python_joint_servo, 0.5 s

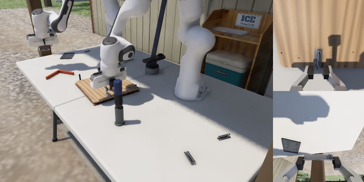R joints -19 13 -5 133 -34 34 -72, 531 -594 142, -7 -32 -94, 97 -23 0, 57. L joints 24 16 9 147 35 15 -94, 437 115 67, -4 -21 -98, -100 6 3, 19. Camera 945 966 587, -56 -67 -48, -77 64 0
right.servo_j([-0.336, 0.236, -0.080, 2.328, -0.587, 0.590, -1.263])
right.gripper.move(0.057)
left.servo_j([0.426, 0.282, 0.165, 2.560, 0.612, 0.269, -1.633])
left.gripper.move(0.019)

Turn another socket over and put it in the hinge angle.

right.servo_j([-0.325, 0.019, 0.061, 2.362, -0.131, 0.758, -1.553])
right.gripper.move(0.047)
left.servo_j([0.408, 0.262, 0.097, 2.439, 0.613, 0.569, -1.373])
left.gripper.move(0.020)
